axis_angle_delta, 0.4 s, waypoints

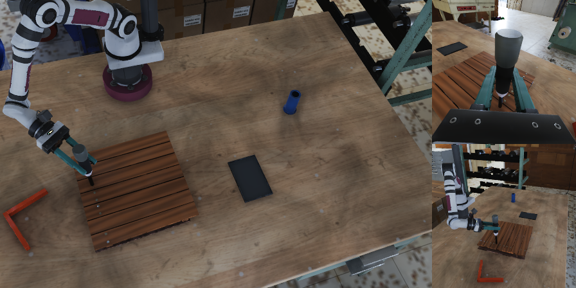R 393 -186 171, 76 58 -30, 61 -79 0, 29. Camera 1003 -117 1210, -47 24 -85, 32 94 8

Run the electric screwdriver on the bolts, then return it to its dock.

position: 0.0 0.1 -0.2; rotation: -0.03 0.04 1.00 5.3; gripper: 0.0
